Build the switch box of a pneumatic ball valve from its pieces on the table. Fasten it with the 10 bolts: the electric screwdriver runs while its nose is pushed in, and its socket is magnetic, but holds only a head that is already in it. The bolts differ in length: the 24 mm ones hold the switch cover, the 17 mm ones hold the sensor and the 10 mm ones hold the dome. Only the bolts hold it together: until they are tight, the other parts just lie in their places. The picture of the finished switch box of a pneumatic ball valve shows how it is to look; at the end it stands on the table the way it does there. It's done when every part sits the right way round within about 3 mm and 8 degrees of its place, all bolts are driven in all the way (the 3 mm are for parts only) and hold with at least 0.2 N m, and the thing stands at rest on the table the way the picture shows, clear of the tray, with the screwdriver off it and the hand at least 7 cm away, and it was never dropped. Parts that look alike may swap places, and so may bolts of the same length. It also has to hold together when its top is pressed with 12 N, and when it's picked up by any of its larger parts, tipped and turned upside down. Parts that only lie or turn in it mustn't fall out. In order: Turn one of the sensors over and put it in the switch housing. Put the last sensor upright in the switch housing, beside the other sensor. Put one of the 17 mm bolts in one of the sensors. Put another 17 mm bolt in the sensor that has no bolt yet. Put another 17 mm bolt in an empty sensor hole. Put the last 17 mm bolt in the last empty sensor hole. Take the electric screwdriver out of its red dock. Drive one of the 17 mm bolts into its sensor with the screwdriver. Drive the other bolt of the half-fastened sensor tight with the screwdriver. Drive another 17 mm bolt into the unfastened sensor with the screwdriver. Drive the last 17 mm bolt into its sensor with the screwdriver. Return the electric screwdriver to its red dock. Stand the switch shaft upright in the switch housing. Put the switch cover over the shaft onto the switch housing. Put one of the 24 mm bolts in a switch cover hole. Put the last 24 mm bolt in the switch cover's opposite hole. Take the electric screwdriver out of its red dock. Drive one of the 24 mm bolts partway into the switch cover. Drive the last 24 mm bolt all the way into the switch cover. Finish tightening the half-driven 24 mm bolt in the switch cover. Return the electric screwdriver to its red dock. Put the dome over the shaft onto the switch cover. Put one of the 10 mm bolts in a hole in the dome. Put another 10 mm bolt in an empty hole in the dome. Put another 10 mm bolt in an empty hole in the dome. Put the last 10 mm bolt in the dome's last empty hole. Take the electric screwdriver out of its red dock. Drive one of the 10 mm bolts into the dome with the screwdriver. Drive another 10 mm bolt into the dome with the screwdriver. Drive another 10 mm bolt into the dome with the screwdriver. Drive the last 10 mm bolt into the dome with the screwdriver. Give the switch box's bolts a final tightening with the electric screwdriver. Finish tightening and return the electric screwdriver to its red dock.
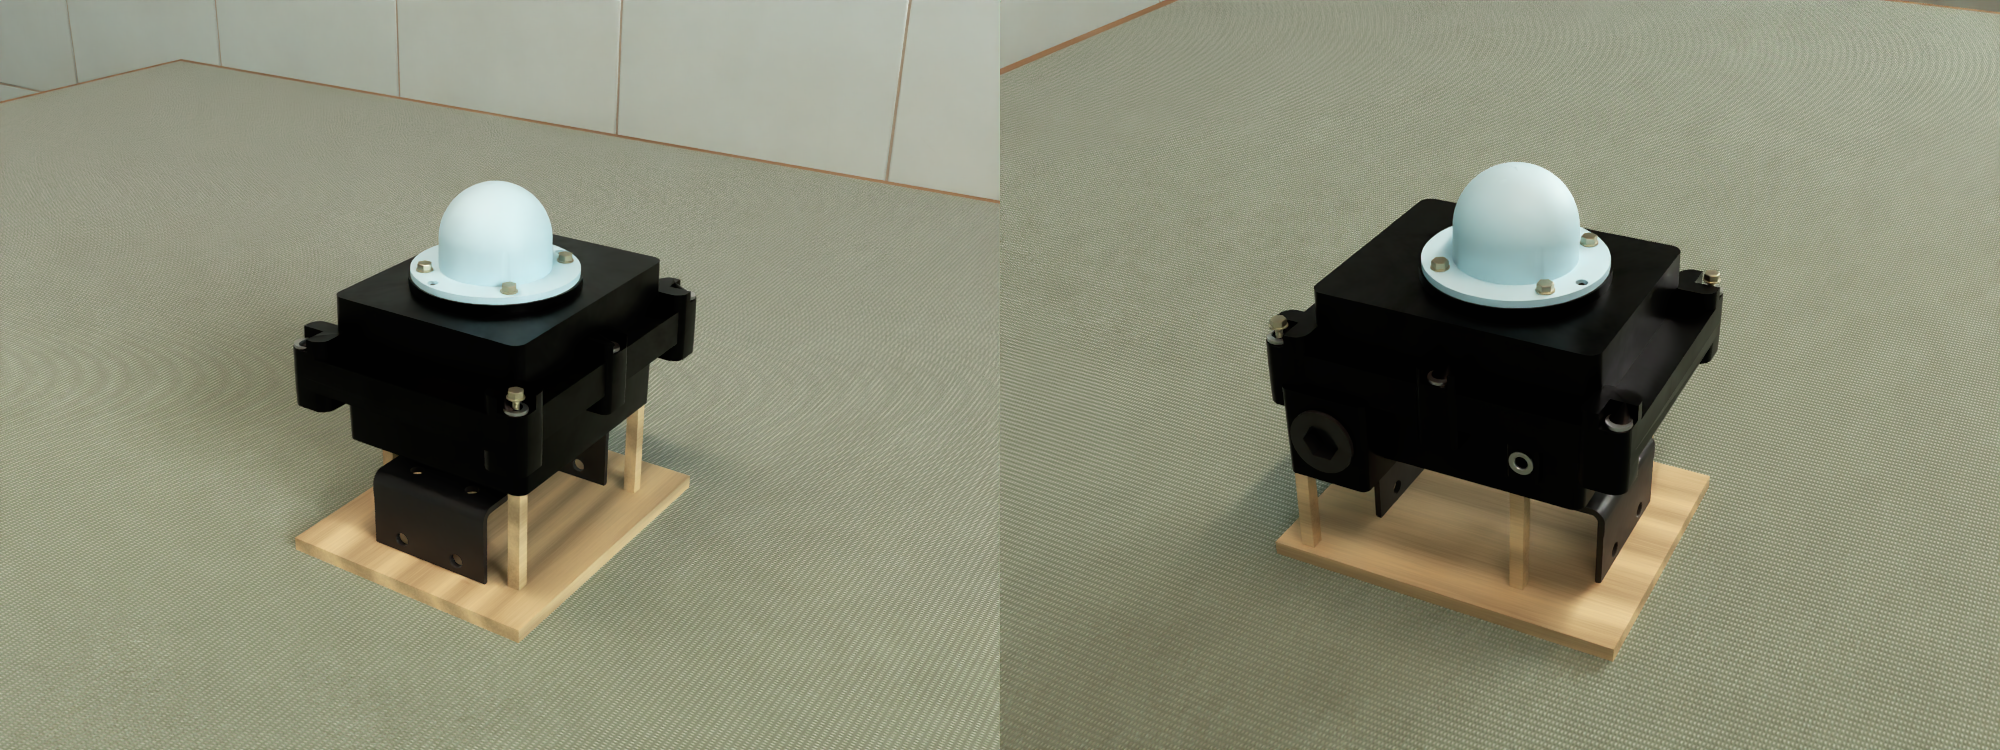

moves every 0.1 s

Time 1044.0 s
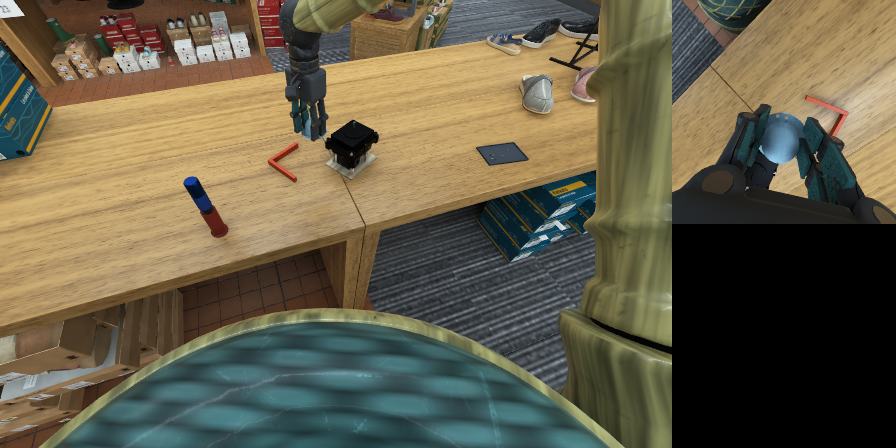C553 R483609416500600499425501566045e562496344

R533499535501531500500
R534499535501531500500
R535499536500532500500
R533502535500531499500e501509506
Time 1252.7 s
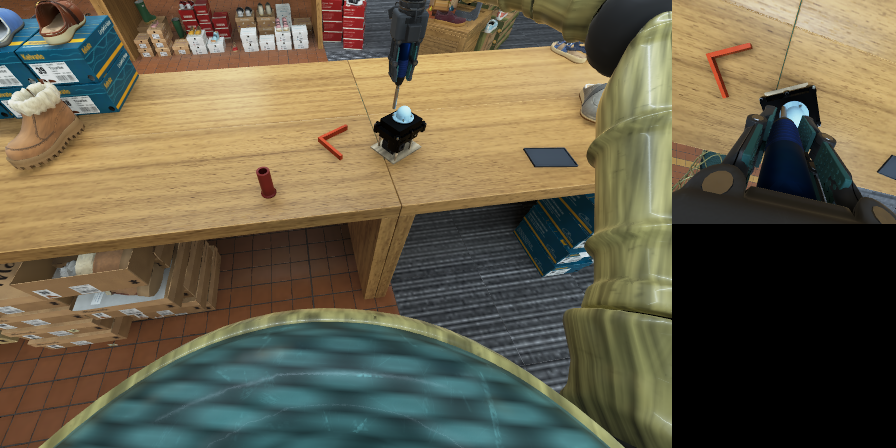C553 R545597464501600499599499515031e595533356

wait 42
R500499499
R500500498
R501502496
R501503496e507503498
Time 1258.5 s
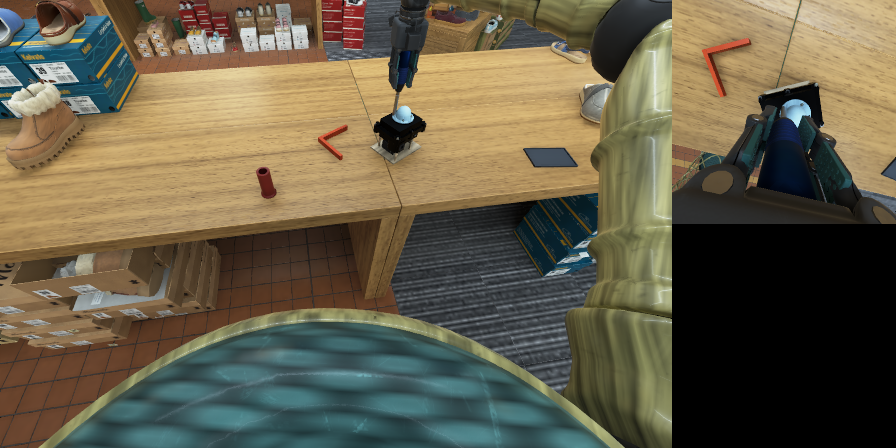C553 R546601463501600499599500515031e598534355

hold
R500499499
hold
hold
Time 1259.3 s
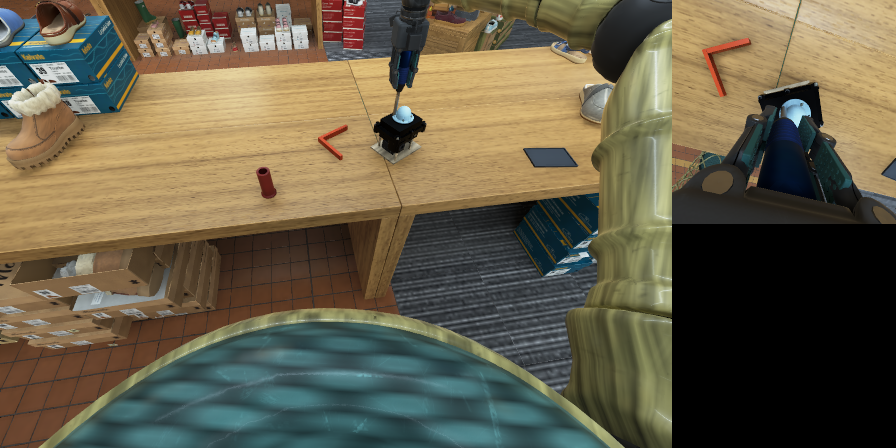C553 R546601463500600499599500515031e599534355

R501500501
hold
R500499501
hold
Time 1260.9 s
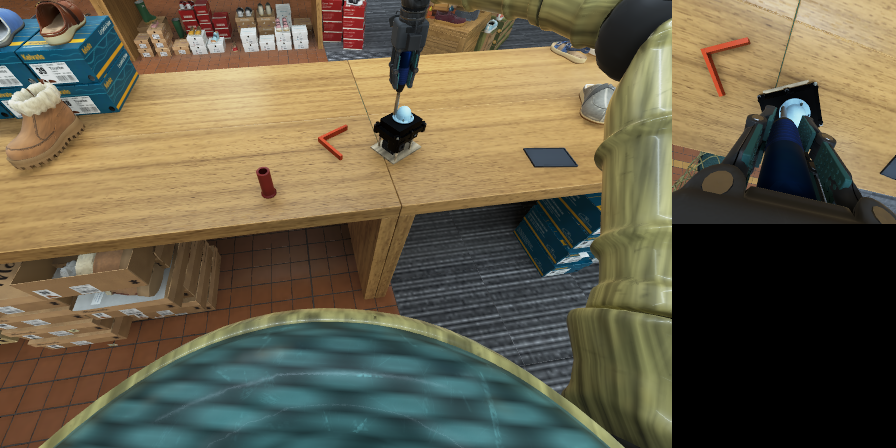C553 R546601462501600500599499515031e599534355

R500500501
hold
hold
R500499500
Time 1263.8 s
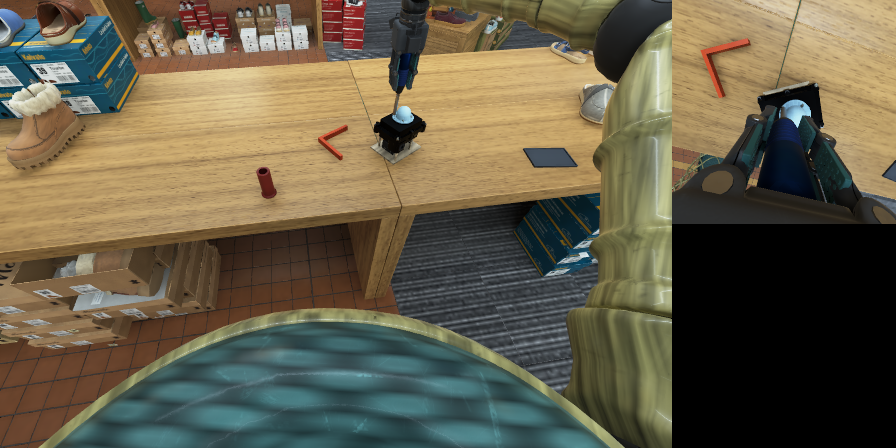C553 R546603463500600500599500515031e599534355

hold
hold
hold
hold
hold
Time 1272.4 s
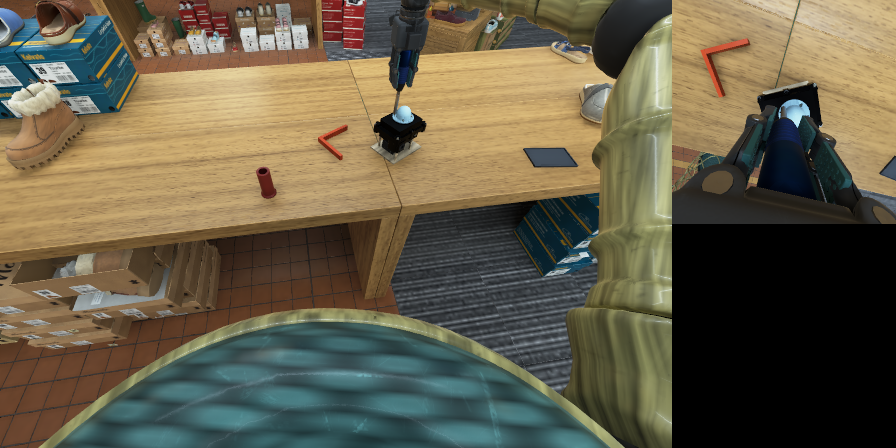C553 R546601463501600500599499515031e598533355

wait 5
R499499500
hold
R499500499
hold
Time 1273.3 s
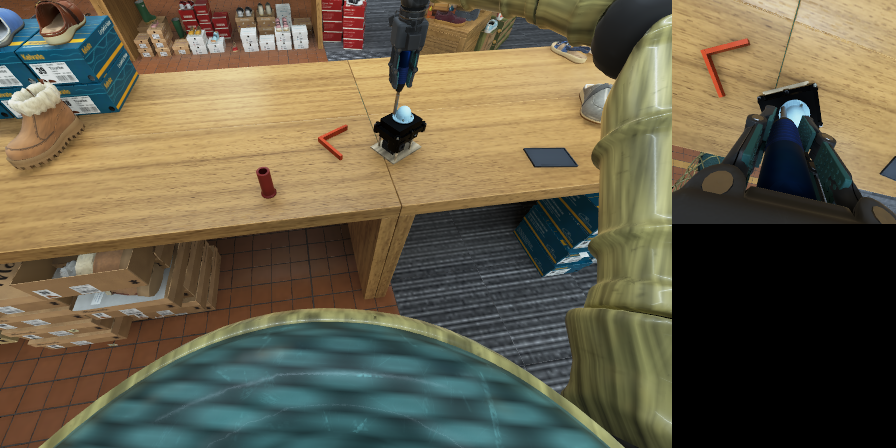C553 R546602463501600500599499515031e598533355

R500500498
hold
R500500498
hold
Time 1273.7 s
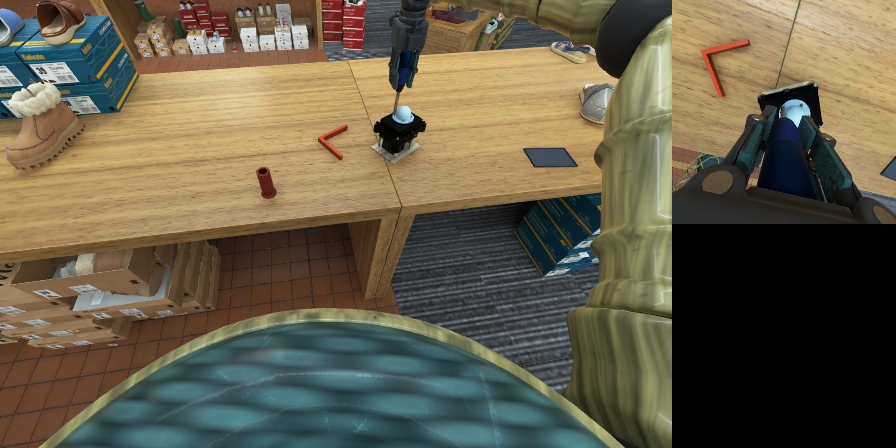C553 R546602463501600500599499515031e598533355

R500499499499500500500
hold
R500500499
hold
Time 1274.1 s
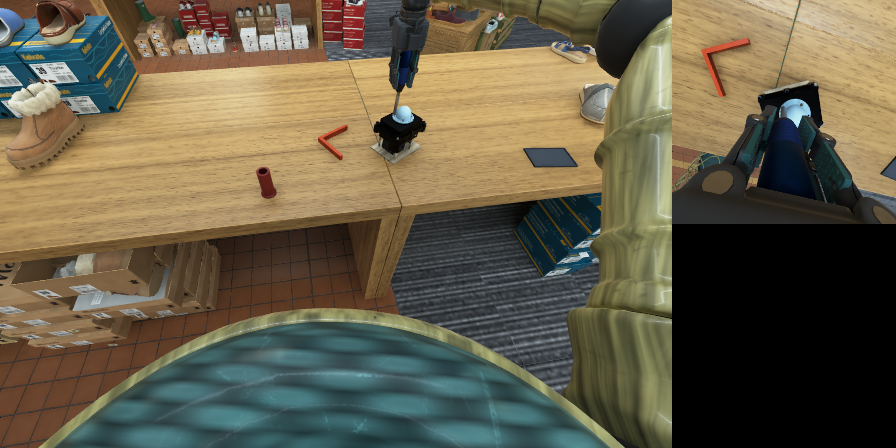C553 R546601462501600500599499515031e598533355

R500499499
R500499500
R500499501
hold
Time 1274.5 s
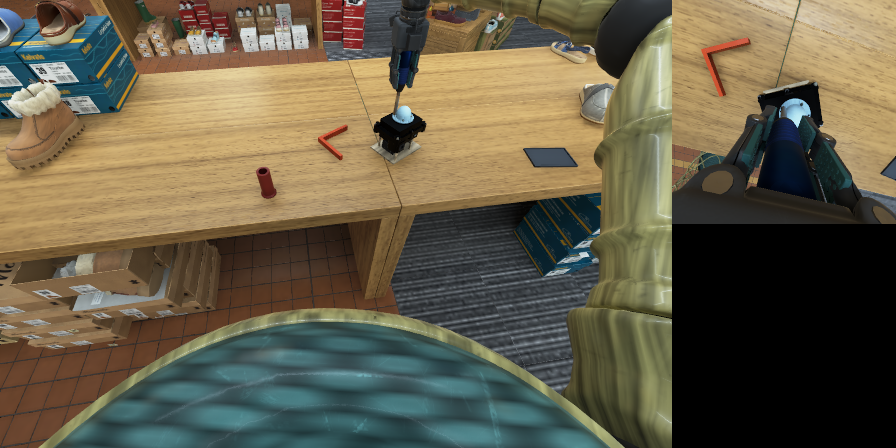C553 R546601463501600499599499515031e598533355

hold
hold
hold
hold
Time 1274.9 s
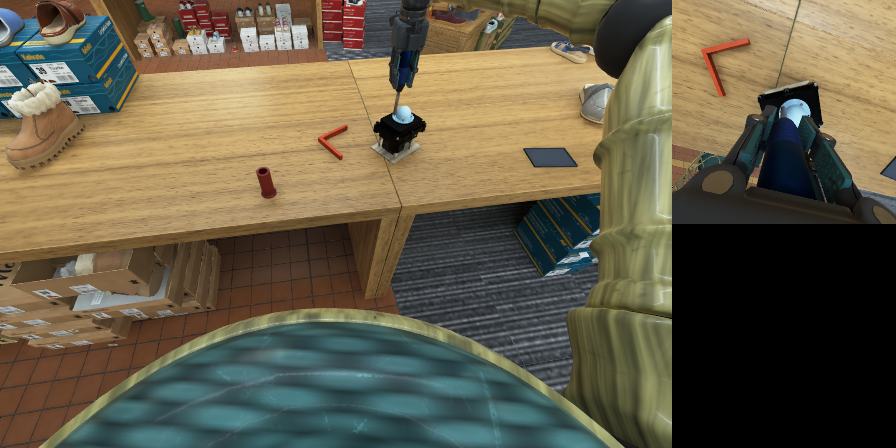C553 R546601463501600500599499515031e598533355

hold
hold
R499501499
R499503499
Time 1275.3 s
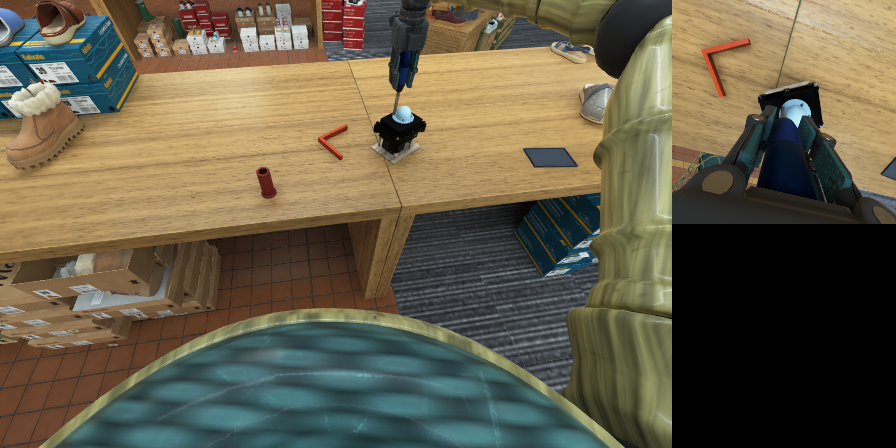C553 R546602463501600500599499515031e598533355

R500504499
R500505500
R500505500
R500505500
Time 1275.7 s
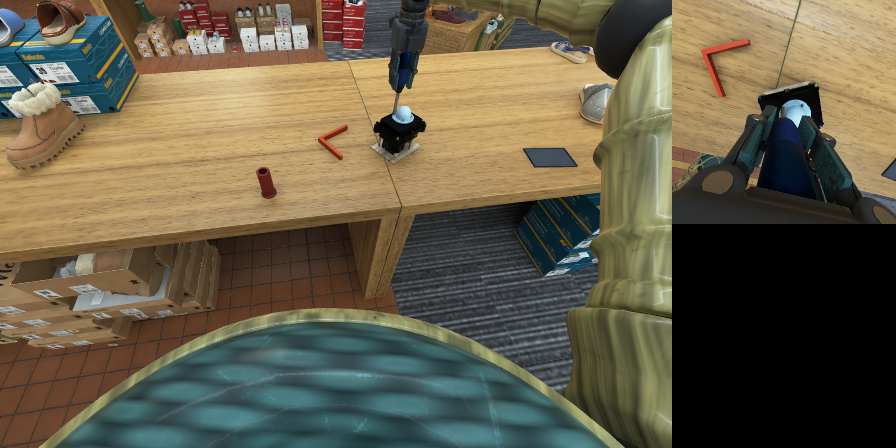C553 R546602463501600500599499515031e598533355

R500506499
hold
hold
R501506500
hold
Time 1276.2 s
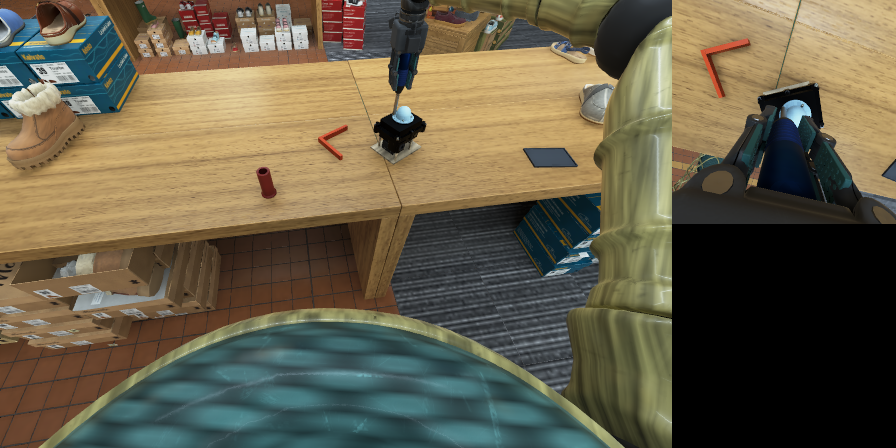C553 R546603463501600500599499515031e598533355

hold
R500507499
hold
hold
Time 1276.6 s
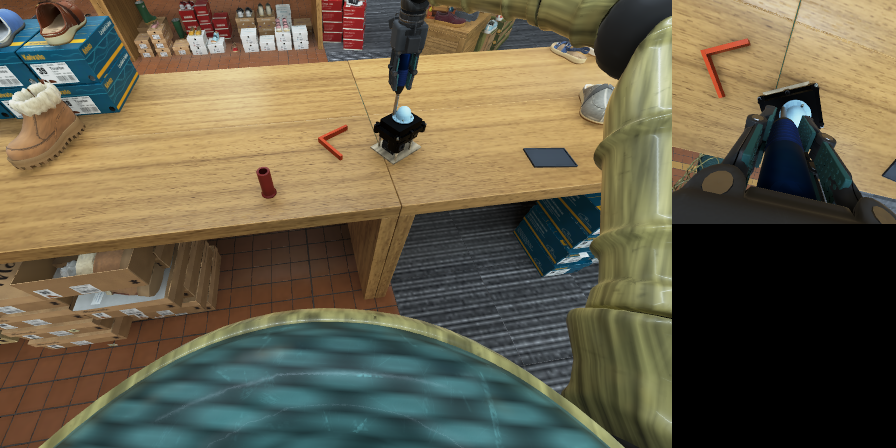C553 R546603463501600501599499515031e598533355

hold
hold
hold
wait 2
R501508500
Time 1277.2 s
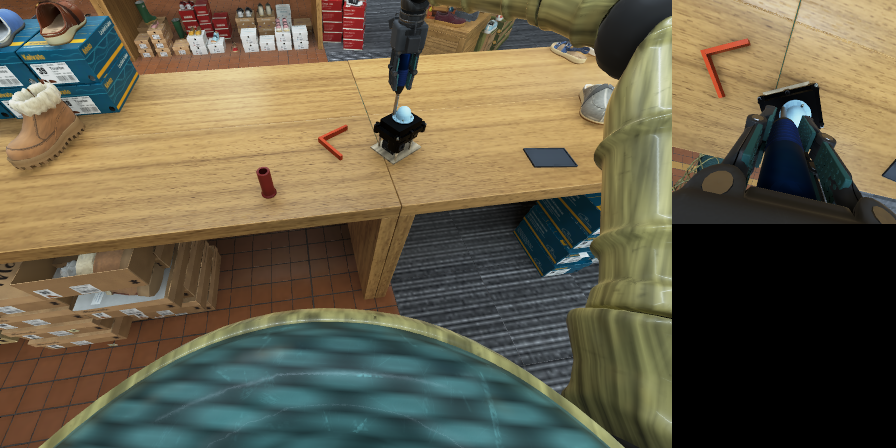C553 R546603463501600501599499515031e598533355

hold
R501507500
hold
hold
R500507499
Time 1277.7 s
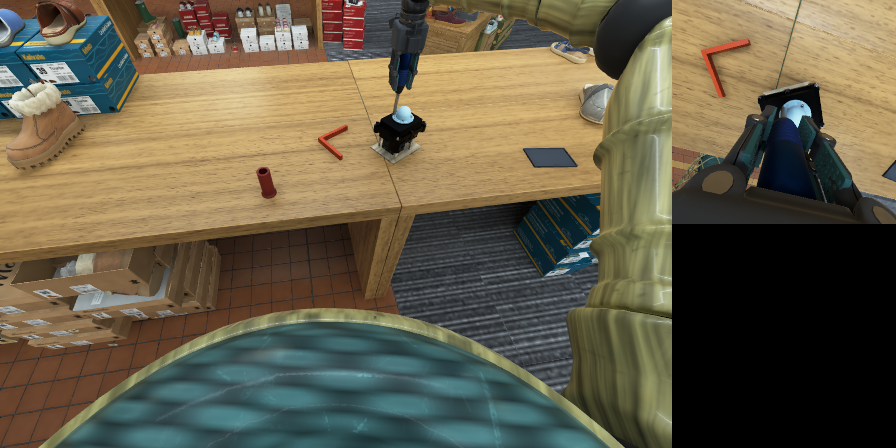C553 R546603463500600500599500515031e598533355

hold
hold
R501508500
hold
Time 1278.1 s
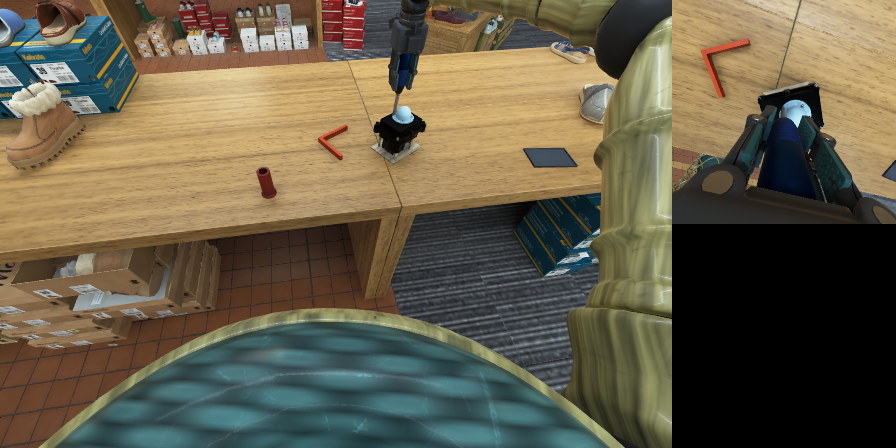C553 R546603463500600500599500515031e598533355

hold
hold
hold
R500506499
R500500499
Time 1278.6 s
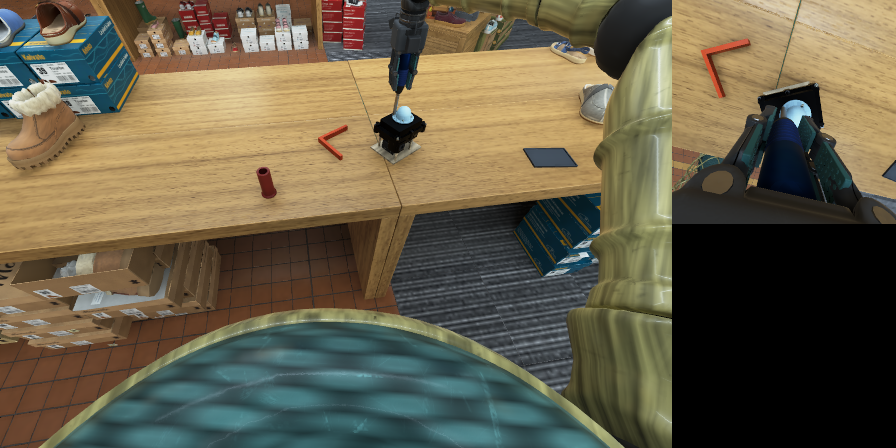C553 R546603463500600500599500515031e598533355

R500494501
R500490503
R499490505
hold
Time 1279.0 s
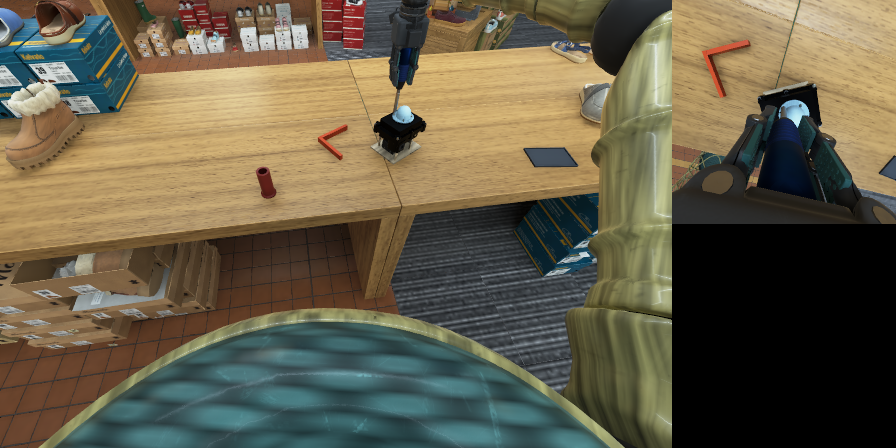C553 R546600464501600499599499515031e596532355

R499496501
hold
hold
hold
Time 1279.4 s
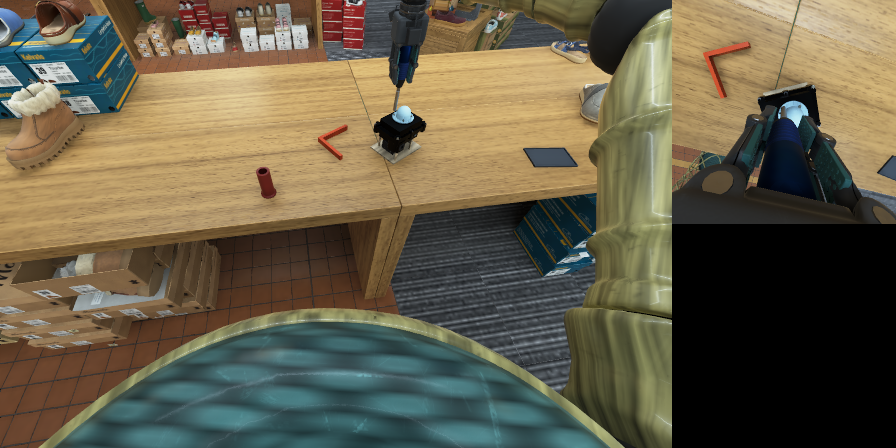C553 R546599464501600499599499515031e595532355

hold
hold
hold
hold
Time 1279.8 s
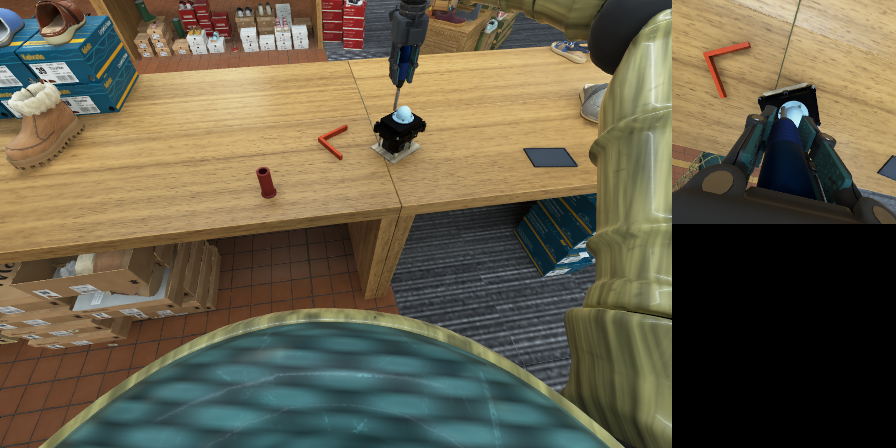C553 R546599464501600499599499515031e595532355

hold
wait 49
R499500498
R499501496
R500501495
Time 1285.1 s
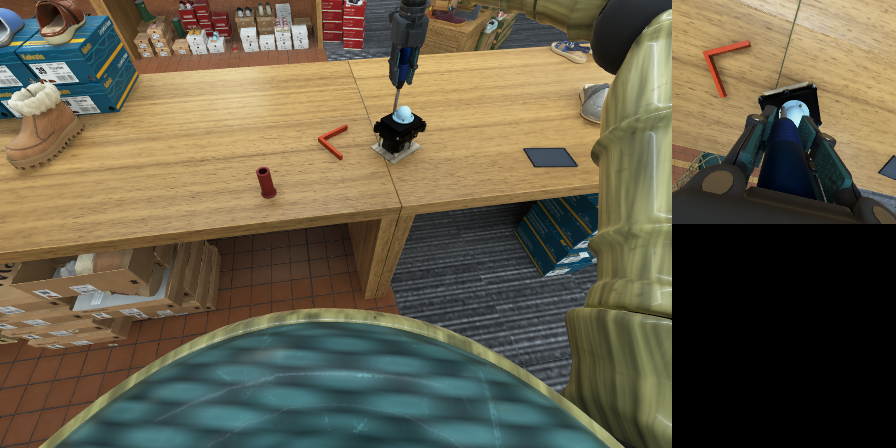C553 R546600463501600499599499515031e596532355

R500501497
R500501499
R499502500
R499502500
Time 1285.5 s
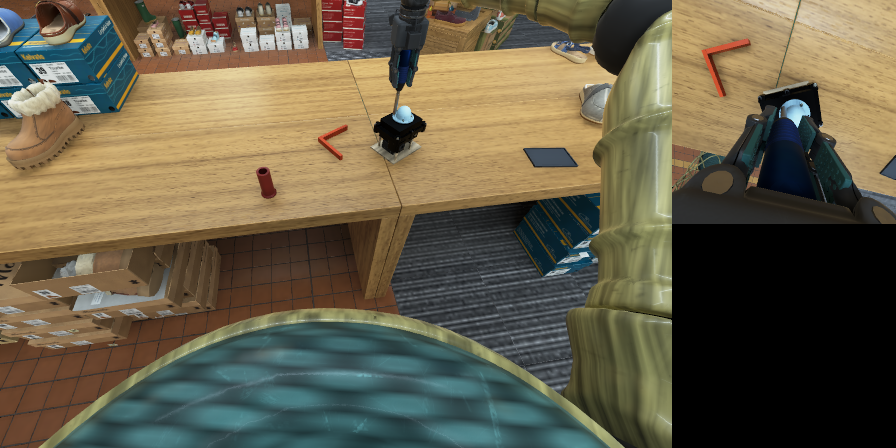C553 R546601463501600499599499515031e597532355

hold
R499499499
hold
hold
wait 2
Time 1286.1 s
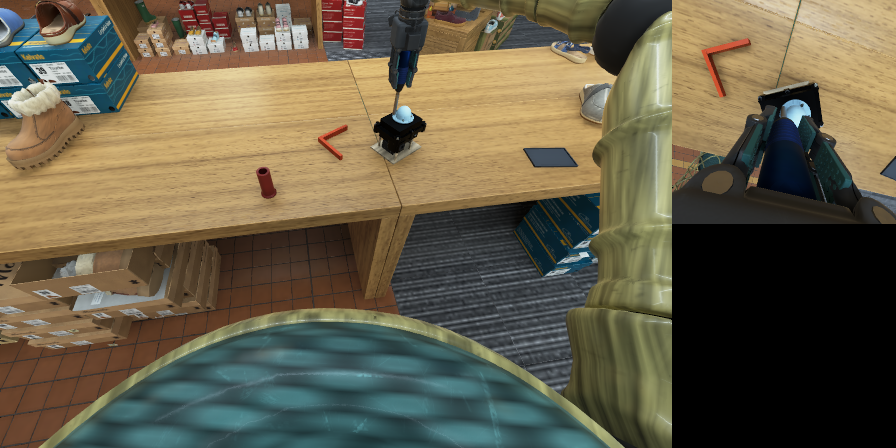C553 R546601463501600499599499515031e597532355

R500499499
R500500499
hold
R500500499
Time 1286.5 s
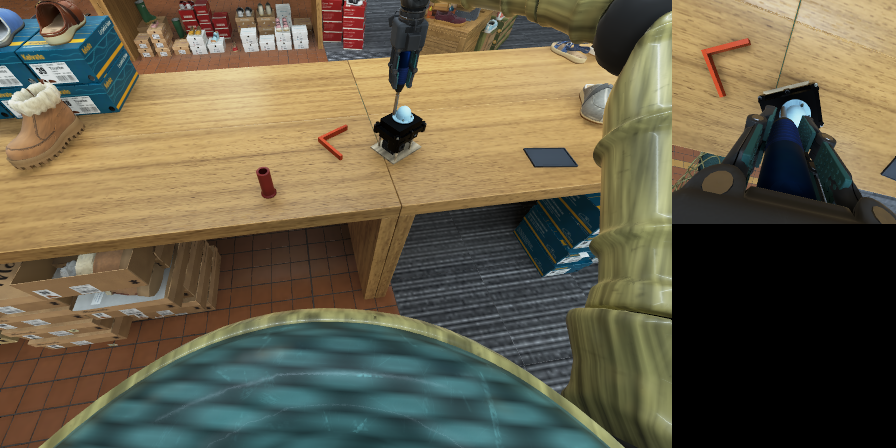C553 R546602463501600500599499515031e597532355

R501500499
R501500498
hold
hold
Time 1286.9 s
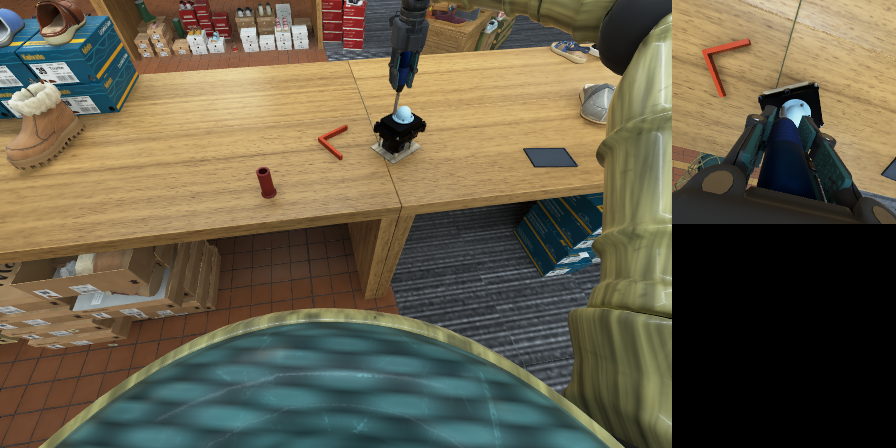C553 R546601462501600500599499515031e598532354

R500499499
hold
hold
hold
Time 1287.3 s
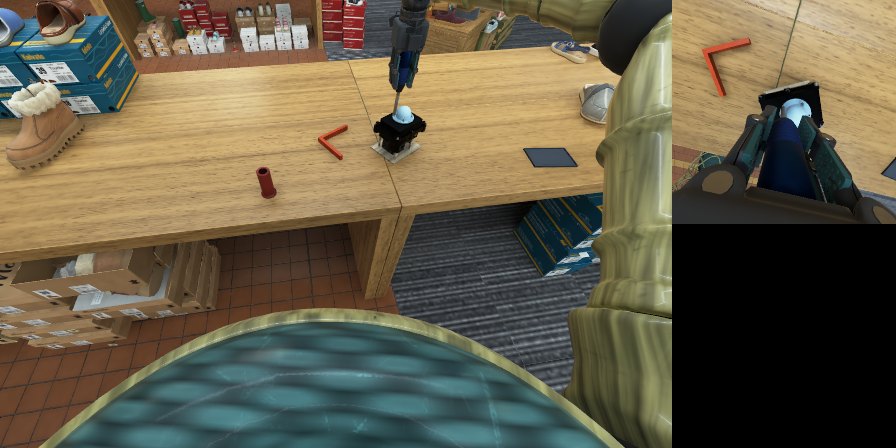C553 R546601462501600500599500515031e598532354

hold
R500499500
R500499501
hold
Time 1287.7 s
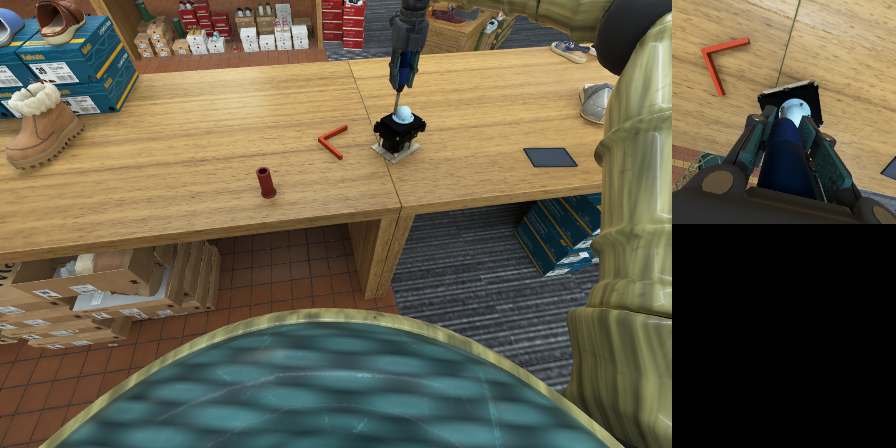C553 R546602462501600499599499515031e597532355

R499499500
hold
R500498499
hold
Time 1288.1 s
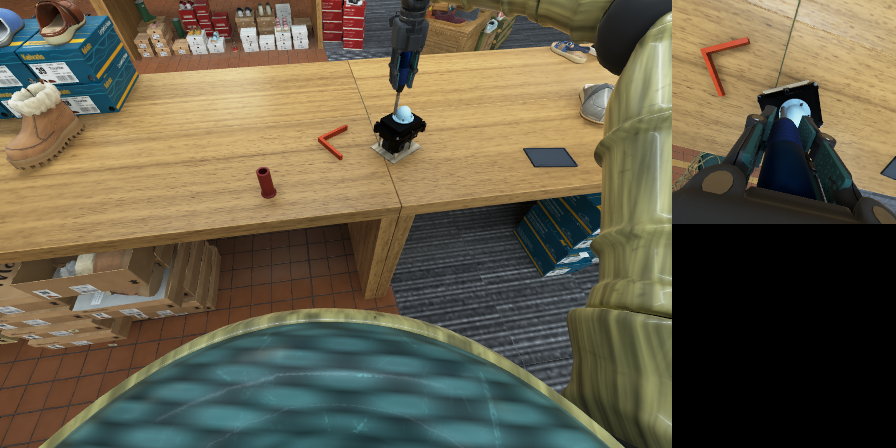C553 R546602462501600499599499515031e597532355

hold
hold
R499500499
R499503499
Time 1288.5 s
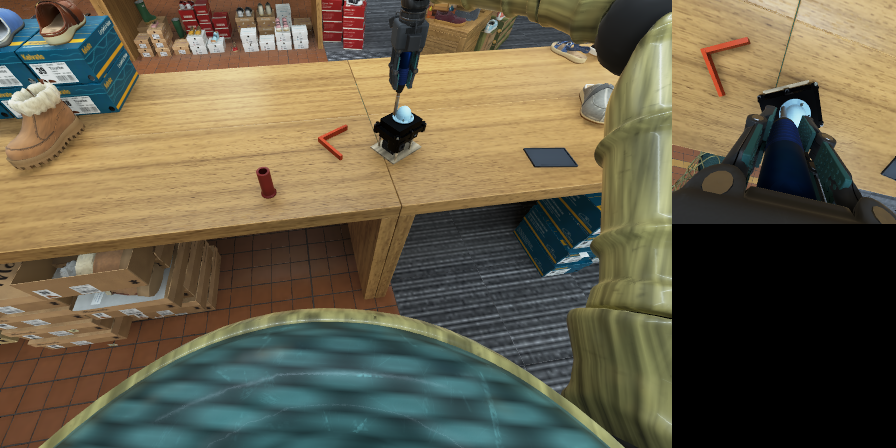C553 R546602462501600500599499515031e598532354

R500505500
R500507500
hold
R500505500
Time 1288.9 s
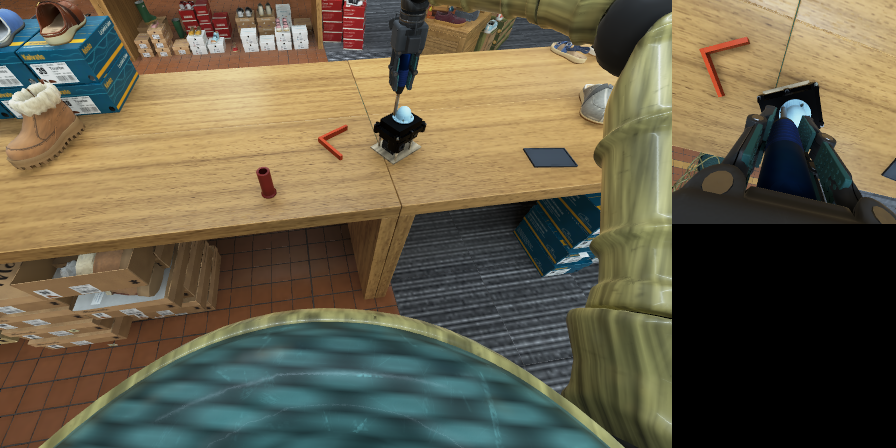C553 R546603463501600500599499515031e598532355

R500506500
hold
R500506500
R500506500
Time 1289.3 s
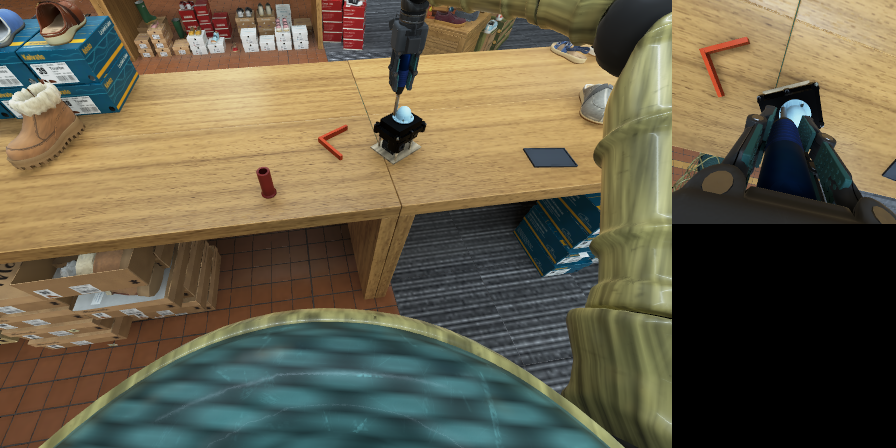C553 R546603463501600500599499515031e598532355

R500507500
hold
hold
R500507500
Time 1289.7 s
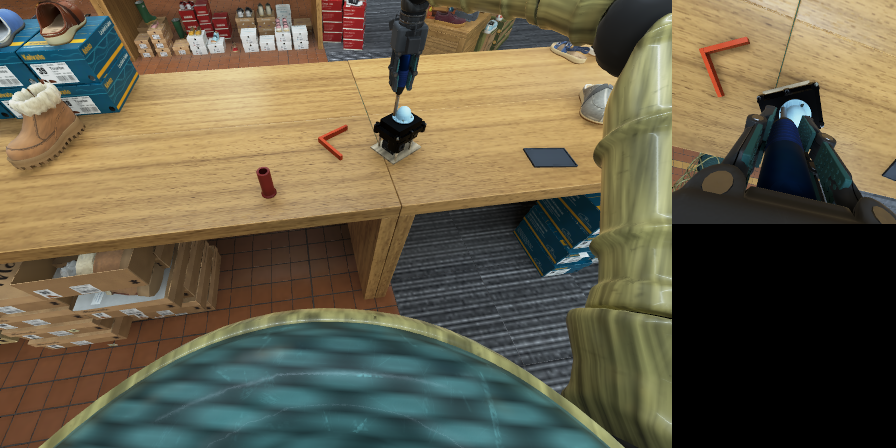C553 R546603463501600500599499515031e598532355

hold
hold
R500507500
hold
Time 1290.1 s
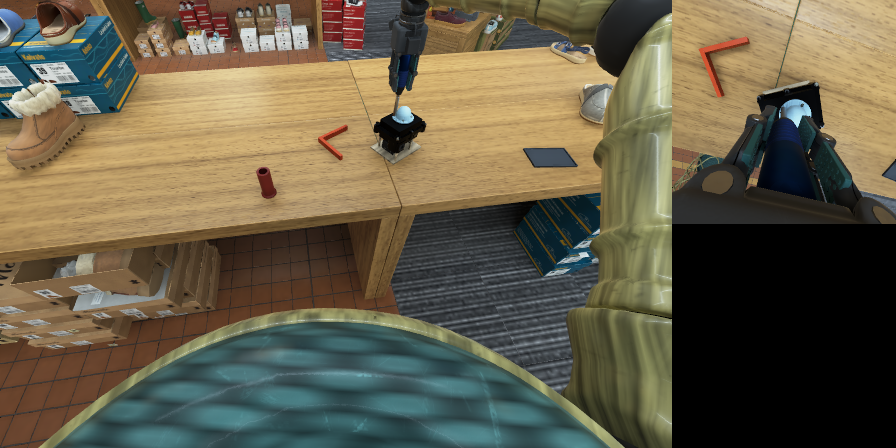C553 R546603463501600500599499515031e598532355

R500507500
hold
R500507500
hold
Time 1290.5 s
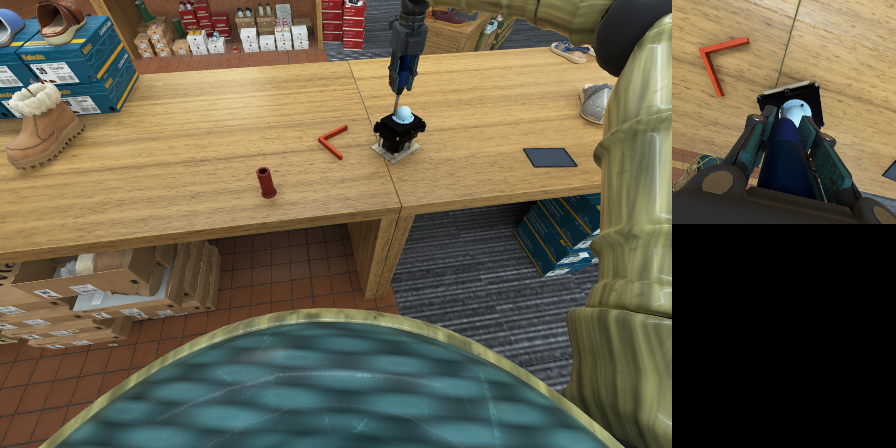C553 R546604463501600500599499515031e598532355

R500508500
hold
R500507500
hold
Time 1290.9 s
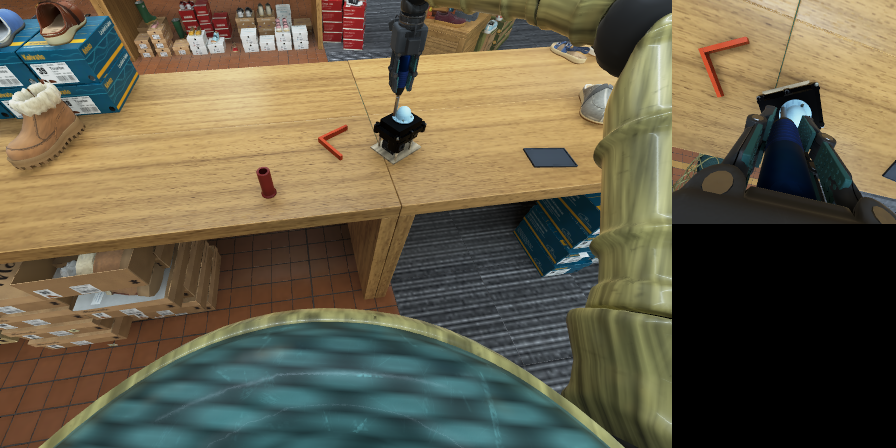C553 R546604463501600500599499515031e598532355

hold
R500507500
hold
R500507500
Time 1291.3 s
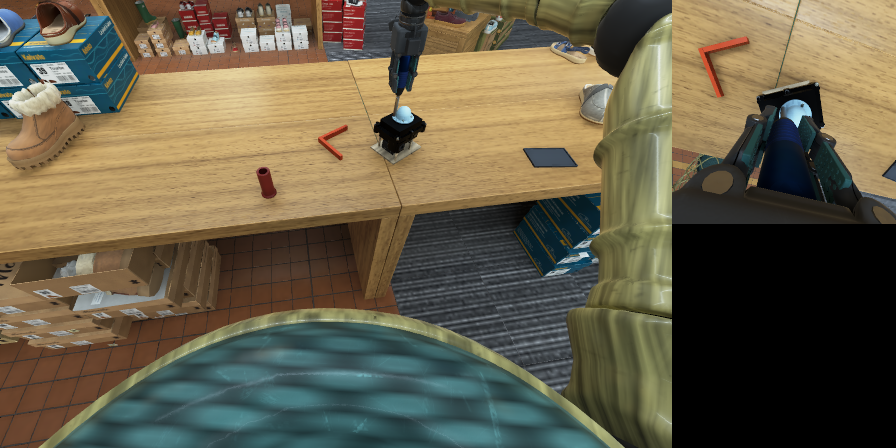C553 R546604463501600500599499515031e598532355

hold
hold
hold
hold
